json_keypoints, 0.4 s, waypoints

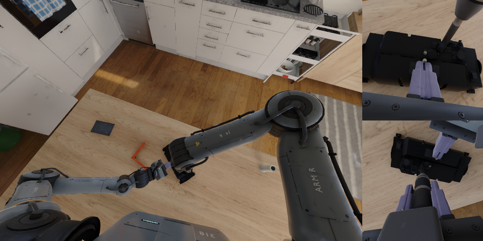R 249 10 199, 0 2 -100, 41 91 1, 30. L 238 73 66, 48 -60 -64, -78 -62 1, 2. Base. Head 10 68. Camera 216 10 862, 37 7 -93, 18 -98 0
{"right": {"points": [249.0, 8.3, 318.8, 238.5, -12.7, 198.4, 259.2, 33.2, 199.2]}, "left": {"points": [181.0, 145.6, 143.0, 229.5, 66.4, 66.4, 246.6, 79.9, 66.3]}, "base": [0.0, 0.0, 0.000], "head": [0.176, 1.186]}

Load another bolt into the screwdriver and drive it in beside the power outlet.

{"right": {"points": [249.5, 8.4, 317.7, 245.0, 0.9, 197.6, 253.7, 20.1, 197.9]}, "left": {"points": [181.3, 145.9, 140.6, 230.4, 67.7, 63.3, 246.0, 80.1, 63.1]}, "base": [0.0, -0.1, 0.000], "head": [0.179, 1.186]}
